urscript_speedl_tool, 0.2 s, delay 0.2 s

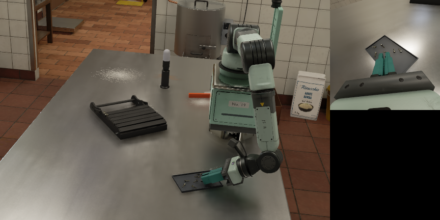R 188 847 1296, -83 51 23, 27 0 96, 6. Camera 874, 3 42 91, 100 -6 0

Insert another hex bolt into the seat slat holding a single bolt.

speedl(in_tool([0.115, -0.005, 0.013, -0.22, -0.09, 0.45]), a=5)
rq_move(240)
